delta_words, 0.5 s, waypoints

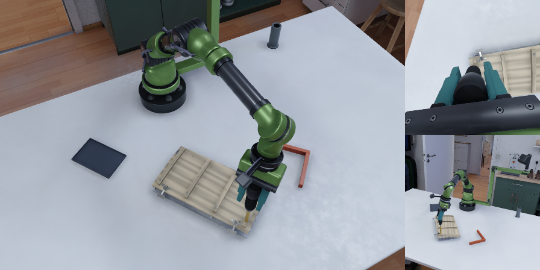R 112 766 369, -15 96 -25, -88 -1 47, 39. Camera 967, 0 81 59, 100 0 0

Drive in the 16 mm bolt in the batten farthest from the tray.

R near 2 tipleft 1 close 39
